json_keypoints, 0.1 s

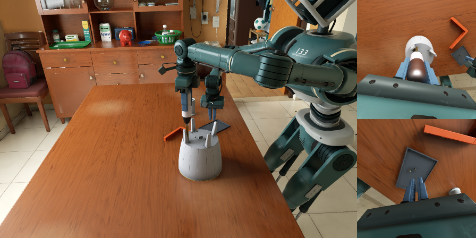R 399 -180 69, -5 -15 -99, 96 -30 -1, 8. L 545 130 294, -1 0 -100, -38 -93 0, 36. Base. Camera 595 1004 716, -2 -88 -48, -100 3 -3
{"right": {"points": [405.1, -161.4, 187.8, 385.4, -175.8, 69.4, 412.1, -184.1, 69.3]}, "left": {"points": [546.3, 130.1, 413.7, 534.8, 104.2, 293.7, 555.9, 156.0, 293.6]}, "base": [0.0, 0.0, 0.000]}

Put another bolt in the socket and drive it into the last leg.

{"right": {"points": [401.6, -162.3, 188.8, 385.7, -180.6, 70.4, 414.7, -181.9, 70.3]}, "left": {"points": [546.2, 130.2, 414.2, 541.4, 120.7, 294.2, 549.1, 139.6, 294.2]}}
